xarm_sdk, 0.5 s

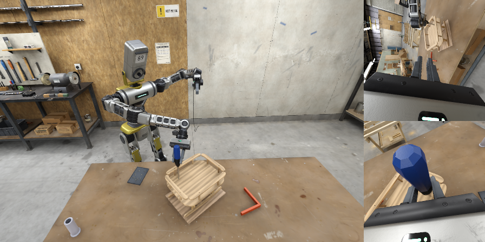R 649 -181 283, 39 -70 -60, -87 -48 0, 32. L 411 275 485, 58 -69 -42, -27 32 -91, 13. Base. Camera 1167 -648 944, -61 61 -51, 72 69 -4
right.set_servo_cartesian([648.9, -180.7, 282.8, -179.7, -52.8, -61.3])
right.set_gripper_position(245)
left.set_servo_cartesian([411.5, 275.2, 485.0, -115.0, 0.0, -139.9])
left.set_gripper_position(101)
base.move(0.0, 0.0, 0.0)

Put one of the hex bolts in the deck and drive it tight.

right.set_servo_cartesian([648.6, -181.8, 278.1, -179.6, -52.9, -61.3])
right.set_gripper_position(169)
left.set_servo_cartesian([411.1, 275.4, 485.1, -115.0, 0.0, -139.9])
